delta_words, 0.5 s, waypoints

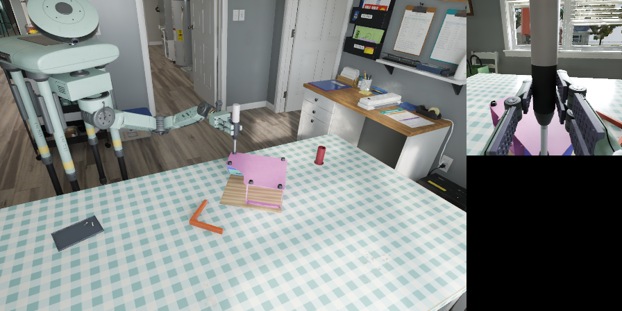R 22 530 1093, 55 -4 -83, -83 0 -55, 30. Base. Camera 777, 2 52 85, 100 -3 0

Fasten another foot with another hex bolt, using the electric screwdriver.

R right 1 up 42 tipaway 0 close 30 B500500500
